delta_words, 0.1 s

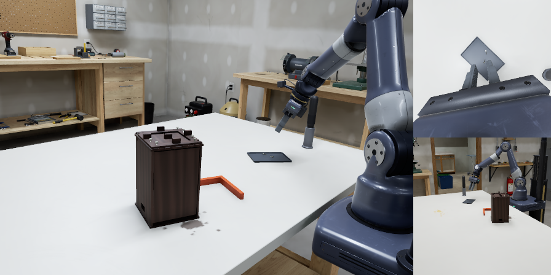R 289 310 1212, -38 90 22, 37 -7 93, 24. Base. Camera 436, 2 29 96, 100 -6 0

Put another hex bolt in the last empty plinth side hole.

R right 1 down 5 near 1 tipnear 5 cw 12 tipleft 7 B500500500
